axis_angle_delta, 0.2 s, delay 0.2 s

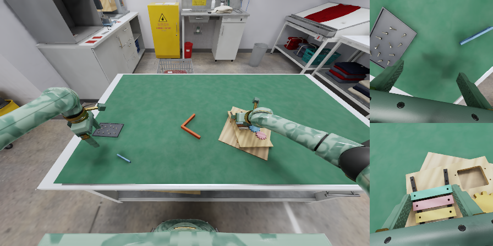R 662 -326 42, 70 2 -71, 2 -100 0, 73. L 477 404 113, 0 0 -100, -93 -36 0, 97. Base. Head 0 50. Camera 155 0 579, 65 0 -76, 0 -100 0

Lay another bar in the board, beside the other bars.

right position: 0.0 -0.1 -0.1; gripper: 6.3
left position: 0.0 0.0 0.0
